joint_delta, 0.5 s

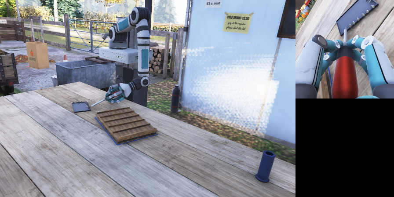R joints -72 61 114 -81 69 2, 392 284 823, 84 -39 -37, -29 26 -92, 21, tips 0 -19 145, 19 -6 145, 11 15 146, -10 14 145, -16 -5 146. Torso joints 716. Base. Camera 1209 1268 1293, -73 -59 -34, -65 76 5

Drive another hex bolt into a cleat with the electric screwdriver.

R506506497493499502485t501522486i470513477m485476481r518475477l528507480 B500500500
